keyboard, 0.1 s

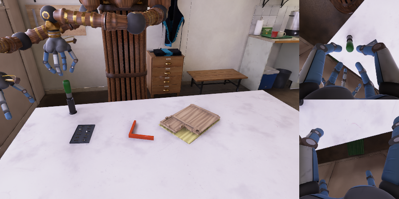R -694 462 750, 0 100 0, -75 0 -66, 195, tips 0 -110 179, 146 0 157, 0 109 179, -146 0 158. L -483 346 964, 0 100 0, 98 0 19, 69, tips 0 44 179, 44 0 179, 0 -44 179, -45 0 179. Base. Camera 629, 1 48 88, 100 -1 0

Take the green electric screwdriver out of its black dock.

R> x1 L> f2 s1
